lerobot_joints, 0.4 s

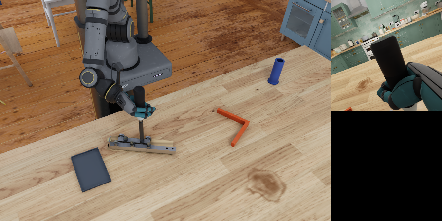R joints 38 20 2 120 94 61 -60, 495 -76 177, 30 87 -38, 94 -34 -4, 0, tips 12 39 101, 18 38 103, 4 37 102. Torso joints 464. Base. Camera 1116 -384 846, -62 36 -70, 49 87 1
{"j1.pos": 38.4, "j2.pos": 20.3, "j3.pos": 1.5, "j4.pos": 120.0, "j5.pos": 93.6, "j6.pos": 61.2, "j7.pos": -59.8, "grip.pos": 0, "thumb_x.pos": 12.1, "thumb_y.pos": 38.8, "thumb_z.pos": 101.1, "index_x.pos": 17.6, "index_y.pos": 38.1, "index_z.pos": 102.9, "middle_x.pos": 4.0, "middle_y.pos": 36.8, "middle_z.pos": 101.9, "t1.pos": 463.7, "forward.pos": 0.0, "left.pos": 0.0, "turn_left.pos": 0.0}

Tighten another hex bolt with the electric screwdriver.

{"j1.pos": 38.4, "j2.pos": 21.0, "j3.pos": 1.5, "j4.pos": 119.9, "j5.pos": 93.8, "j6.pos": 61.2, "j7.pos": -60.4, "grip.pos": 0, "thumb_x.pos": 21.2, "thumb_y.pos": 60.7, "thumb_z.pos": 89.2, "index_x.pos": 14.7, "index_y.pos": 11.0, "index_z.pos": 82.2, "middle_x.pos": 4.2, "middle_y.pos": 30.9, "middle_z.pos": 98.1, "t1.pos": 463.4, "forward.pos": 0.0, "left.pos": 0.0, "turn_left.pos": 0.0}
